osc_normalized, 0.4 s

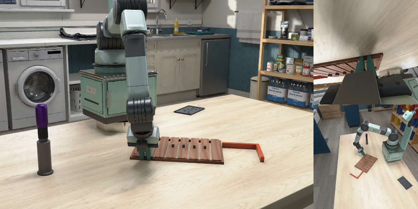R 384 -141 784, -41 39 -82, -69 -72 1, 10. Camera 1345 -839 1243, -77 59 -24, 61 79 1

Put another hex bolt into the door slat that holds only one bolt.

[0.001, -0.009, 0.020, 0.000, 0.000, 0.000, 0.79]
